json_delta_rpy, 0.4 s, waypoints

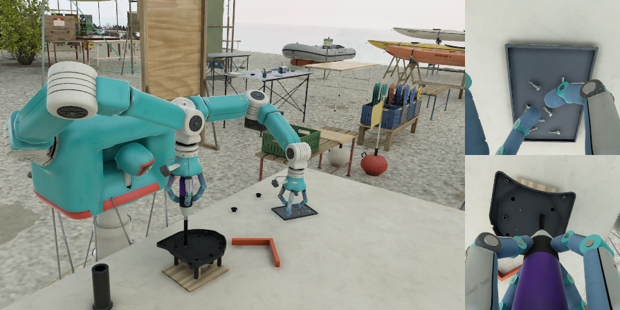R 371 -27 221, 0 0 -100, -80 60 0, 28, tips 0 -22 120, 21 0 119, 0 19 119, -21 0 120. L 421 490 29, -1 -1 -100, -94 -34 1, 11, tips 0 12 111, 96 0 108, 0 -12 111, -96 0 109. Base. Camera 1049 -732 675, -57 76 -32, 79 61 5

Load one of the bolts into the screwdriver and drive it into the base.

{"right": {"position": {"x": 0.6, "y": 0.1, "z": -6.0}, "rotation": {"roll": 0.0, "pitch": 0.1, "yaw": 0.0}, "grip": 0.11, "thumb": {"thumb_x": 0.0, "thumb_y": 21.2, "thumb_z": -12.9}, "index": {"index_x": -34.0, "index_y": 5.0, "index_z": -25.0}, "middle": {"middle_x": -1.0, "middle_y": -35.0, "middle_z": -28.0}, "ring": {"ring_x": 35.0, "ring_y": 4.0, "ring_z": -26.0}}, "left": {"position": {"x": -0.1, "y": 0.0, "z": 0.1}, "thumb": {"thumb_x": 0.0, "thumb_y": 0.0, "thumb_z": -0.1}, "index": {"index_x": 0.1, "index_y": 0.0, "index_z": -0.1}, "middle": {"middle_x": 0.0, "middle_y": -0.1, "middle_z": 0.0}, "ring": {"ring_x": 0.6, "ring_y": 0.0, "ring_z": 0.4}}}
